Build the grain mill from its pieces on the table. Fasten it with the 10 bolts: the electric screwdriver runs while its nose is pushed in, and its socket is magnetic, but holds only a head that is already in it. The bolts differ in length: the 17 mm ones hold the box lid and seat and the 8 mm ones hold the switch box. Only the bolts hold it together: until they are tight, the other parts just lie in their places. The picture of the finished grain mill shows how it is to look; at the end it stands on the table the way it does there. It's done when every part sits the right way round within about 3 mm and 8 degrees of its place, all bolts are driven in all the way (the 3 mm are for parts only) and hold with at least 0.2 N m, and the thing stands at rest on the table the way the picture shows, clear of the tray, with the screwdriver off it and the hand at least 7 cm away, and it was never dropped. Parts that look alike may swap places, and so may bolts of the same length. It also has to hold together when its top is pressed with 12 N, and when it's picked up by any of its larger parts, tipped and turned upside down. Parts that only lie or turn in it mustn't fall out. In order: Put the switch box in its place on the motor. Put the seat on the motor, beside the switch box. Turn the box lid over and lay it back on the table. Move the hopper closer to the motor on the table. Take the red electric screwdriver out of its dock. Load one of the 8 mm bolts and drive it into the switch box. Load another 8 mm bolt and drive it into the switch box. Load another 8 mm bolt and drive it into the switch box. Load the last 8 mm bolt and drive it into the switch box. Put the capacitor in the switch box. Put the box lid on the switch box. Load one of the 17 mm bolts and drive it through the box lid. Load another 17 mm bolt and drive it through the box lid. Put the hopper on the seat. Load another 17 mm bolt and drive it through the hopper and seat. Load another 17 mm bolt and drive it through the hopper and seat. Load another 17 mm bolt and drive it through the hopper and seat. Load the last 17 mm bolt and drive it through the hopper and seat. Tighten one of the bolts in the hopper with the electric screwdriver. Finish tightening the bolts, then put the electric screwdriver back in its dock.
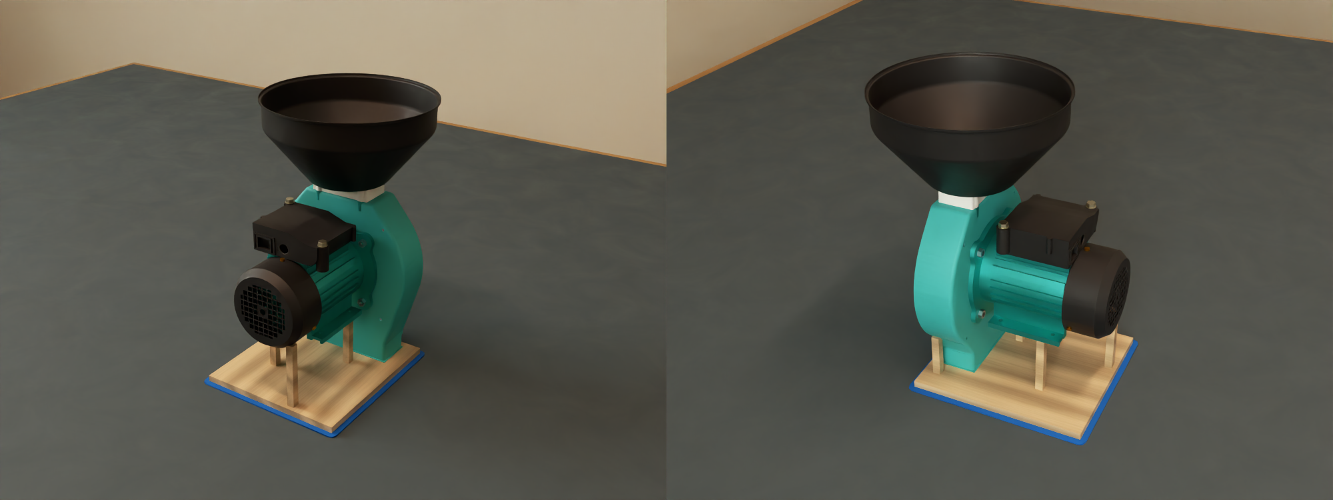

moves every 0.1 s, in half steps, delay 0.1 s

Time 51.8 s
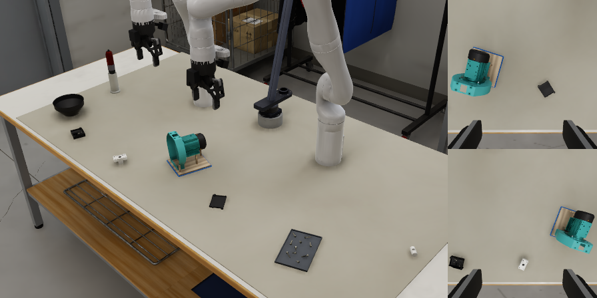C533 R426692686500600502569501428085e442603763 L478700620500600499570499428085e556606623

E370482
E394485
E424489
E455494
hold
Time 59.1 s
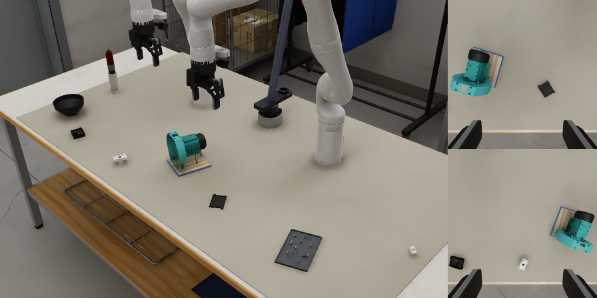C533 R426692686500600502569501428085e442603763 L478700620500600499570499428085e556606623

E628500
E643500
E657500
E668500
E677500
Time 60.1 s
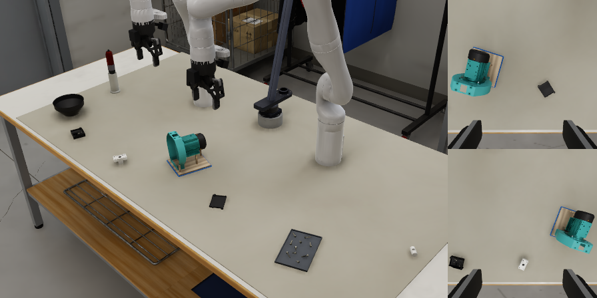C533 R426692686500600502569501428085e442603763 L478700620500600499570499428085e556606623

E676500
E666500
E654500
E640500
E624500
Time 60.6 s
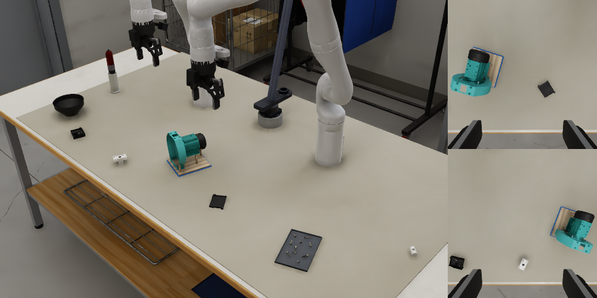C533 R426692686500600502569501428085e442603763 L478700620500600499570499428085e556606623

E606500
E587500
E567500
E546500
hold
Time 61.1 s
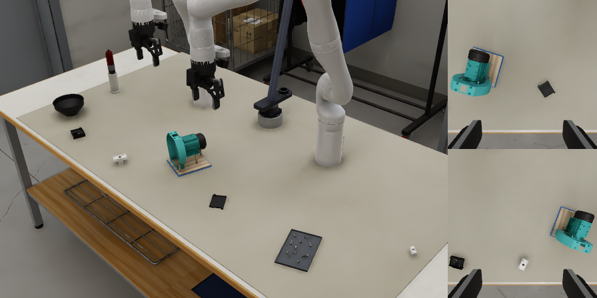C533 R426692686500600502569501428085e442603763 L478700620500600499570499428085e556606623

hold
hold
hold
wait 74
E495500
E479501
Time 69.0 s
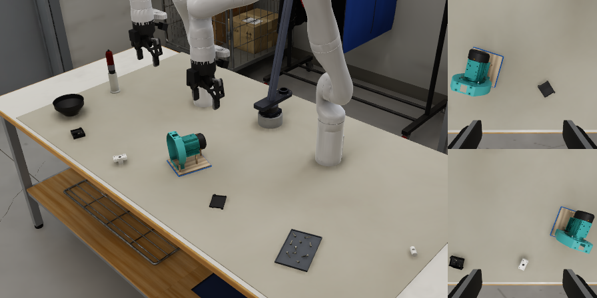C533 R426692686500600502569501428085e442603763 L478700620500600499570499428085e556606623

E454502
E424504
E395505
E370507
E351508
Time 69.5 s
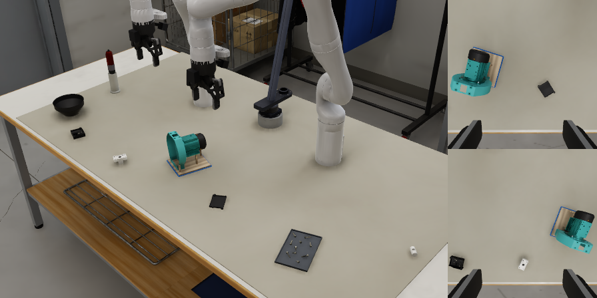C533 R426692686500600502569501428085e442603763 L478700620500600499570499428085e556606623

E339508
E335508
E338508
E348508
E365507
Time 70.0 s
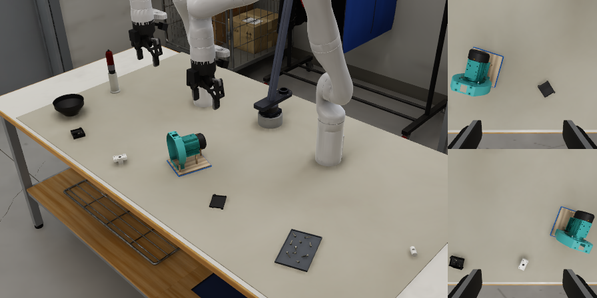C533 R426692686500600502569501428085e442603763 L478700620500600499570500428085e556606623

E388506
E417504
E449502
hold
hold
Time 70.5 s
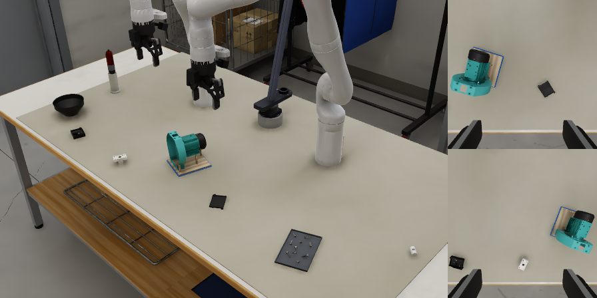C533 R426692686500600502569501428085e442603763 L478700620500600499570499428085e556606623

hold
hold
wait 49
R494504500500504500500
R487510502500508500500
R475522506500516500500
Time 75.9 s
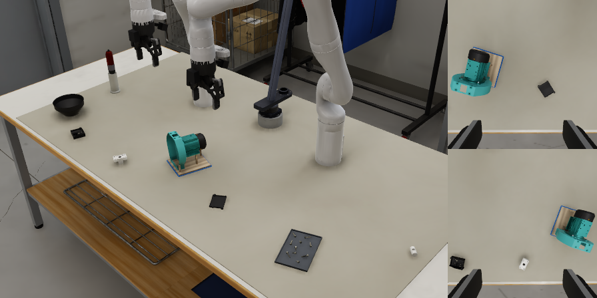C533 R425693686500600502568501427085e442603763 L478700620500600499570499428085e556606623

R462532510500524500496
R445544514501536501500
R432554518501544501493
R427562518501548501500
R422564517500552503500
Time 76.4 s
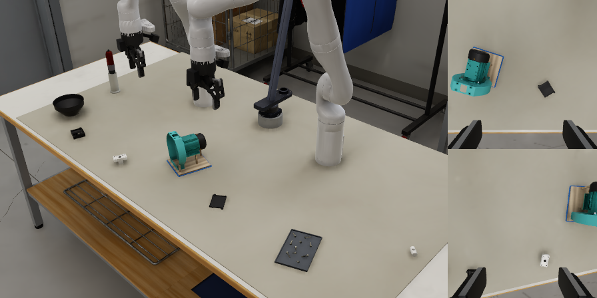C533 R412704690500600503544503410078e437604762 L478700620500600499570500428085e556606623

R422566517500552503500
R420566517500552503495
R420564517500552503500
R421564515500552503500
R422564517500552503500
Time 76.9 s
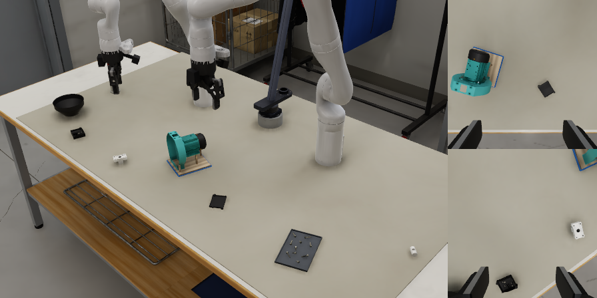C533 R391721694501600504498504400073e425609758 L478700620500600499570500428085e556606624

R421566518500552503495
R420566520499552504500
R418568521499552504500
R420566520501552504500
R420564517501552504495
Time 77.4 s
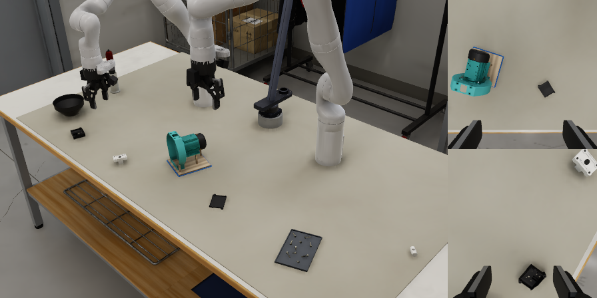C533 R370738699501600504452504412068e412617753 L478700620500600499570500428085e556606624

R421566515499550504500
R418568518499550504500
R424564515500548506500
R434556514501542504500
R448544511500534503500
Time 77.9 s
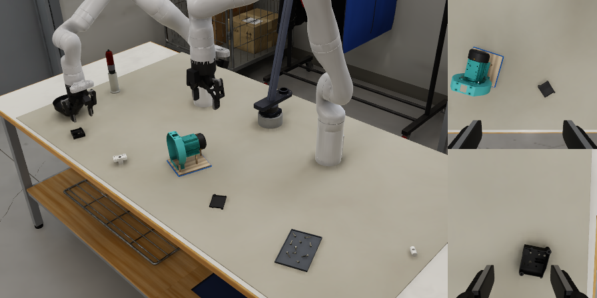C533 R350755704500600505418503442063e398629747 L478700620500600499570500428085e556606624

R458534512500526503503
R475518506499516504503
R490508502500506503503
R497500500499502501495
R500498500500500500500
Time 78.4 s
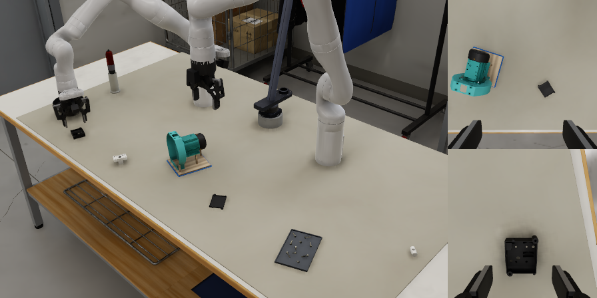C533 R343762706499600505410502457066e392635744 L478700620500600499570500428085e556606623

hold
hold
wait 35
R500502500
R500506500
R500514500
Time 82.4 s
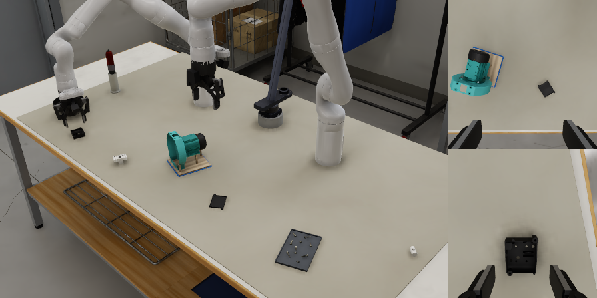C533 R343762706500600505410502457061e393635744 L478700620500600499570499428085e556606623

R501522501
R501528501
R500532503499500501500
R500532503
R500528503
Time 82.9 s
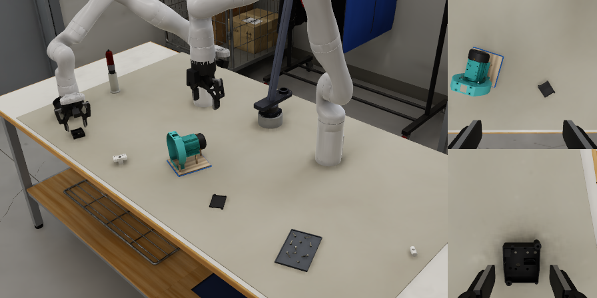C533 R343767706499600505410501457061e391638743 L478700620500600499570500428085e556606623

R501522501
R500512500
R500506500500498500474
hold
hold
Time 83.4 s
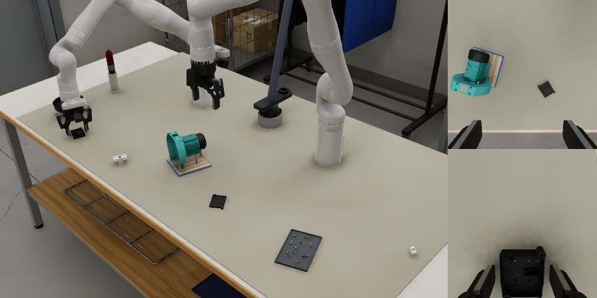C533 R343772707499600504410501456061e389640743 L478700620500600499570500428085e556606623

hold
hold
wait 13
R500498500 L500500497500498500500
R500494500 L500502492500494500500
R500486500 L500502483500486500500
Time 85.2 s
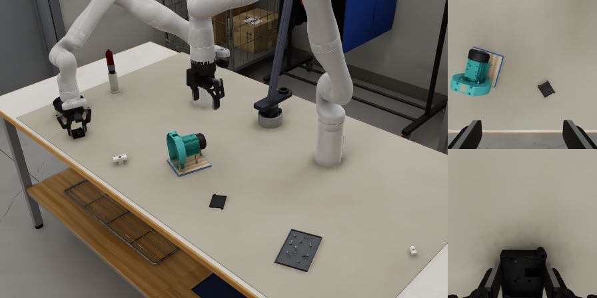C533 R343772707499600504410501456046e389640743 L478700619500600499570499429085e556606623

R504476499 L498506470500474500500
R511466497 L497508458500462500500
R523460491 L496510443500452500500
R538454484 L493510435500446500500
R552452475499500499500 L493514429500440500500
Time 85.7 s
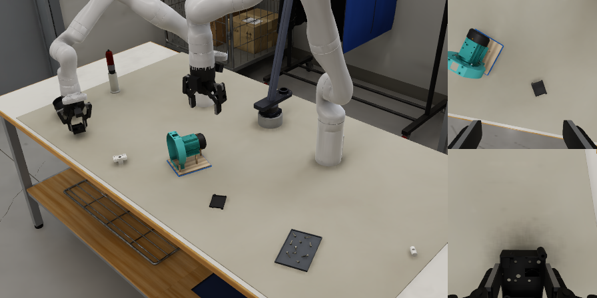C533 R346764706499600504410501456046e394633744 L477702609500600499589499454085e553608621

R563452469 L492516428500436500500
R576456465 L492512428499436501500
R584458459 L492512428500438500500
R587458459 L495512428500438500500
R589460461499500499500 L496514427500436500500
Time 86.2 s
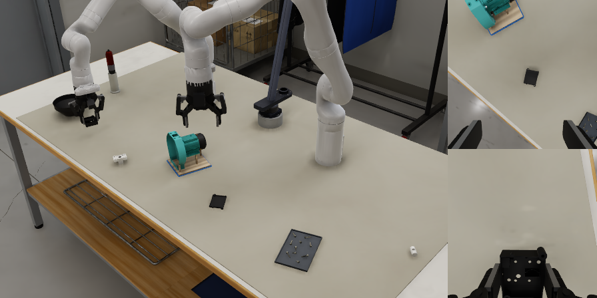C533 R363754698499600503410501456046e405625742 L475705592501600499600499504085e549611616

R587464459 L498512428499438501500
R586470458 L498512431499440501500
R584472459 L496510438499448501500
R584474459500500497500 L496510446500456500500
R584476459 L498508459500466500500
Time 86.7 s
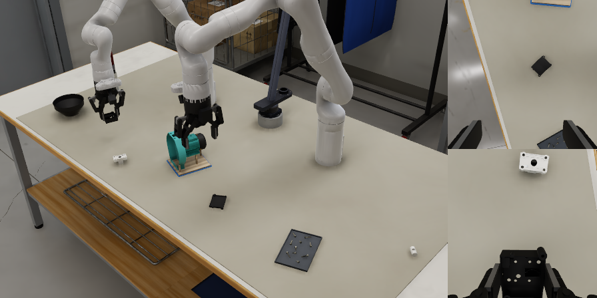C533 R385745687500600503410501456046e419616738 L474708573501600500583499555085e543615610

R584478459499500499500 L498506473500476500500
R583478458 L498502487
R581480459
R584486459
R584488456499500499500
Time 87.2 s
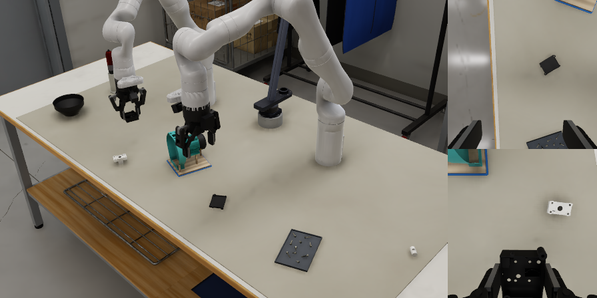C533 R407739677500600502410501456046e429612735 L474709567501600500572499570085e541618607

R583488455
R581488456499498499500
R583490458
R584494459499500499500
R584498459
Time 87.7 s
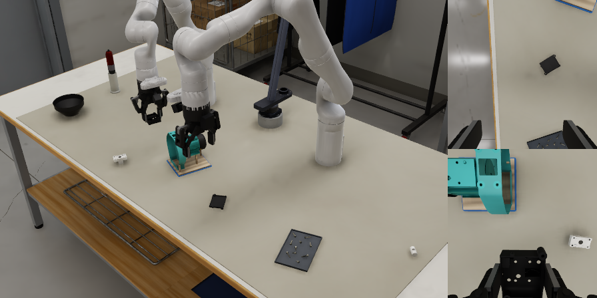C533 R431735664501600501410501456046e439612727 L474709567501600500572499569085e541618607

R583502461499500499500
R583502461
R579506465
R569512466
R556520474499500499500
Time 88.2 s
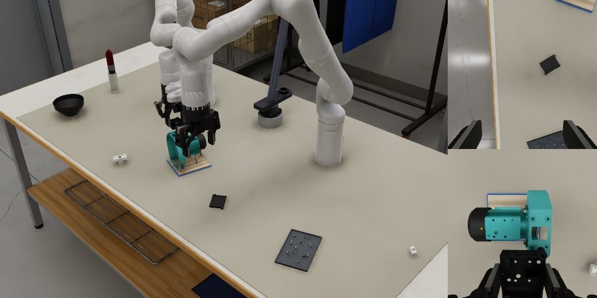C533 R450736655502600500410502456046e444613720 L474709567501600500572499569085e541618607

R542522480
R530522487
R515522493
R506518497
R499510501
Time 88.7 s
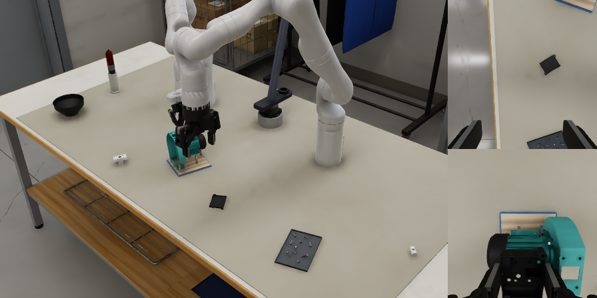C533 R461741650502600500410502456046e448616713 L474709567501600500572499569085e541618607

hold
hold
hold
R500500500
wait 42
R501502499
hold
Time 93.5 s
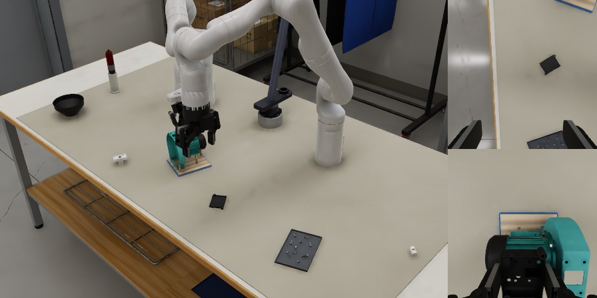C533 R460743651502600500410502456046e447617713 L474709567501600500572499569085e541618607

R501504499
R501506499
R503508500
R501508501
R500506500
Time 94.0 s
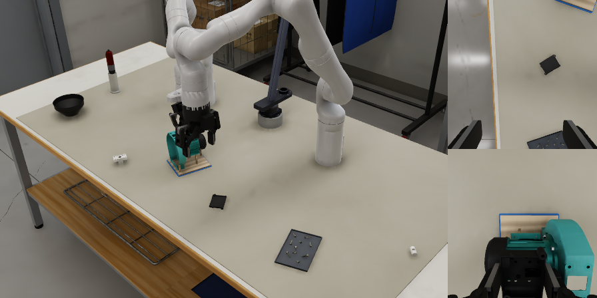C533 R461744650502600500410502456046e447617712 L474709567501600500572499569085e541618607

R500506500
R500504500
R500504500
hold
hold
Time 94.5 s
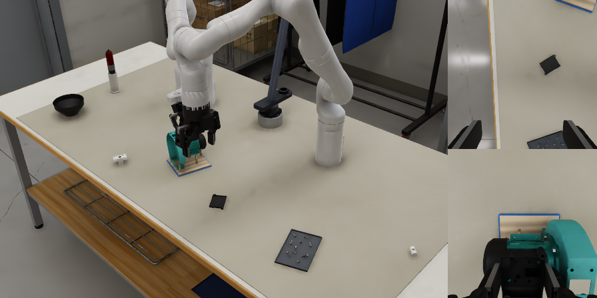C533 R461745650502600500410502456046e447618711 L474709567501600500572499569085e541618607

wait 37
R500500500500500500514
R500500500500500500507
hold
hold
hold
hold
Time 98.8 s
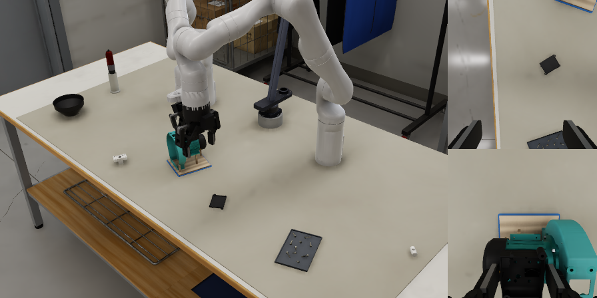C533 R461745650502600500410502456054e447618711 L474709567501600500572499569085e541618607

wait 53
R500498500
R500492500
R500482500
R499472501
R493464502500496500500
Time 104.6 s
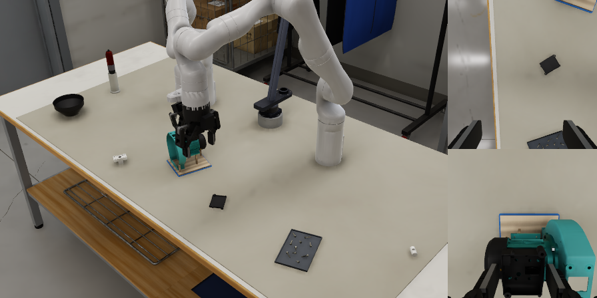C533 R461744650502600500410502456054e447617712 L474709567501600500572499569085e541618607

R486460500500490500503
R473462502500482500503
R460466503500476500497
R445476505500466500500
R434484502501458499492e438510515
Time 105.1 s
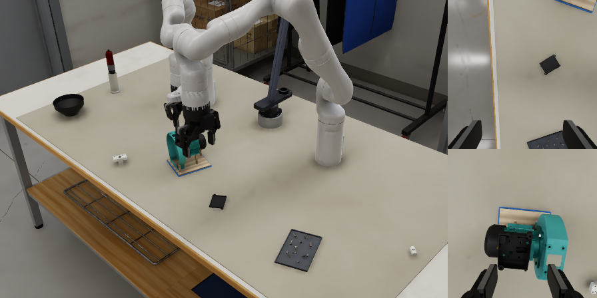C533 R456734651502600499416501446056e445614718 L474709567501600500572499569085e541618607

R425496502501452499500e415522513
R419506505501452501500e405530511
R417514505500450500500e404538513
R417520505500450500497e403544514
R415526507500450500500e400554514
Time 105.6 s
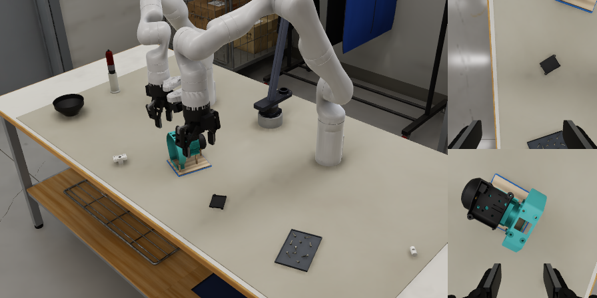C533 R436733652502600500446501416048e425620722 L474709567501600500572499569085e541617607

R418530504500450500500e400562514
R419534505500452500500e404568513
R427540504500454500500
R429546504500454500496e434562508
R429550504501456501500
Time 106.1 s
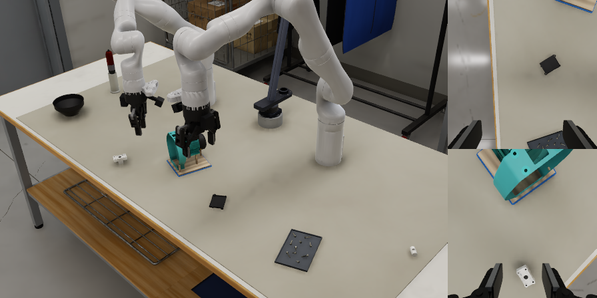C533 R415741653502600501488501401045e401635726 L474709567501600500572499569085e541617607

R429552507501458501500
R438546504499460501500
R445544505499466501500e461546512
R458536503500472500500
R470528502500480500503
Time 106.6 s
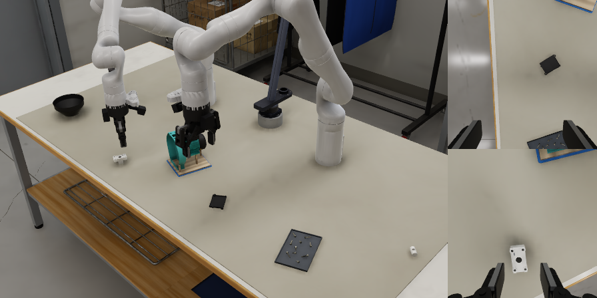C533 R398754654501600501525501403041e388649728 L474709567501600500572499569085e541618607

hold
R496504501
R500498500501500501494
hold
R501500499500500500500
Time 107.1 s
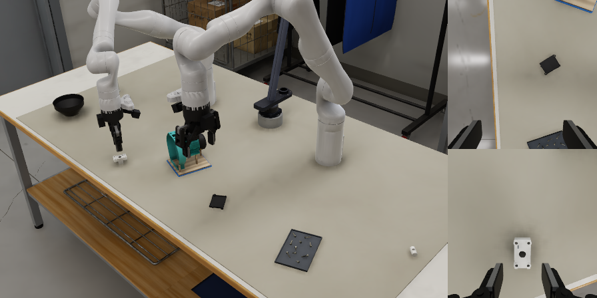C533 R394757654501600502533502406044e385653729 L474709567501600500572499569085e541618607

hold
hold
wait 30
R500504500
R500508500
R500518500
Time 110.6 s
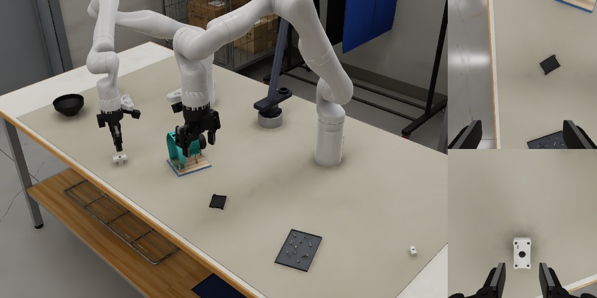C533 R394758654501600502533502406039e385653728 L474709567501600500572499569085e541618607

R500526500
R500534500
R500536500
R499532499
R497526500
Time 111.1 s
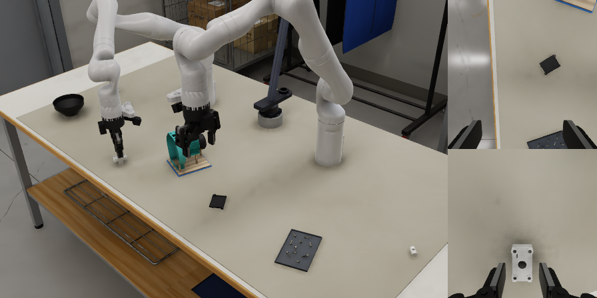C533 R394766654501600502533502406039e384657726 L474709567501600500572499569085e541618607

R500518500
R501512501500500500475
R500504500
hold
hold
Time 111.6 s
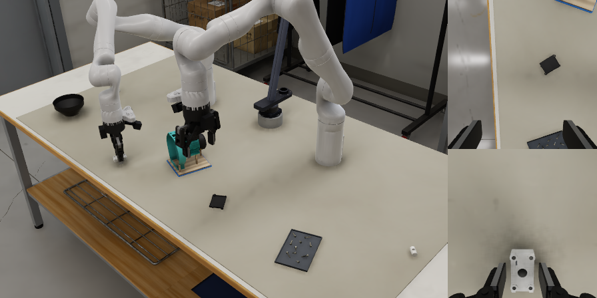C533 R394769654501600502533502406029e383658726 L474709567501600500572499569085e541618607

hold
hold
hold
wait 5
Re544444481
hold
